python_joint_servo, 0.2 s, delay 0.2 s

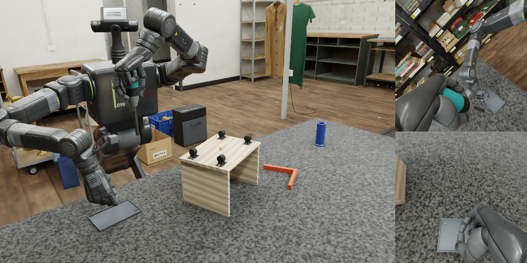R joints 81 61 -83 103 -95 66 -114, 473 -237 68, -36 47 -80, 84 -20 -50, 0, tips 18 39 106, 20 52 108, 6 44 66, -10 41 59, -22 41 53. L joints 113 -5 -67 50 110 -86 -34, 485 -148 392, 2 0 -100, 11 99 0, 28, tips 15 -20 124, 24 -63 125, 7 -63 125, -11 -43 56, -22 -42 51. Torso joints 230. Base. Camera 1324 -484 600, -78 52 -35, 57 82 -4
right.servo_j([1.410, 1.072, -1.454, 1.789, -1.664, 1.149, -1.988])
right.gripper.move(0.000)
right.move_thumb(0.018, 0.039, 0.106)
right.move_index(0.020, 0.052, 0.108)
right.move_middle(0.006, 0.044, 0.066)
right.move_ring(-0.010, 0.041, 0.059)
right.move_little(-0.022, 0.041, 0.053)
left.servo_j([1.975, -0.088, -1.172, 0.876, 1.928, -1.496, -0.588])
left.gripper.move(0.028)
left.move_thumb(0.015, -0.020, 0.124)
left.move_index(0.024, -0.063, 0.125)
left.move_middle(0.007, -0.063, 0.125)
left.move_ring(-0.011, -0.043, 0.056)
left.move_little(-0.022, -0.042, 0.051)
torso.move(0.230)
base.move(0.000, 0.000, 0.000)

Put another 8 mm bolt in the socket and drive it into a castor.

right.servo_j([1.444, 1.025, -1.433, 1.691, -1.482, 1.289, -1.744])
right.move_thumb(0.018, 0.041, 0.105)
right.move_index(0.020, 0.048, 0.106)
right.move_ring(-0.010, 0.041, 0.060)
right.move_little(-0.021, 0.041, 0.053)
left.servo_j([1.987, -0.079, -1.256, 0.908, 1.987, -1.428, -0.584])
left.gripper.move(0.013)
left.move_thumb(0.017, -0.045, 0.117)
left.move_index(0.021, -0.051, 0.121)
left.move_middle(0.006, -0.053, 0.120)
left.move_ring(-0.010, -0.043, 0.056)
left.move_little(-0.022, -0.041, 0.051)
torso.move(0.225)
